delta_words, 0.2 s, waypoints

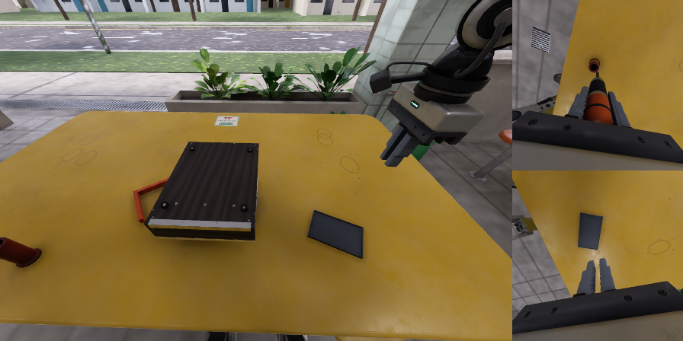R 267 221 257, -1 100 1, 5 -1 100, 10. L -605 220 173, 0 100 1, -12 -1 99, 34. Base. Head 0 45. Camera 494, 0 71 71, 100 0 0

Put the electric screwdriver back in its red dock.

R right 0 open 1 L left 6 down 2 near 12 ccw 2 close 10 B500500500 E501500
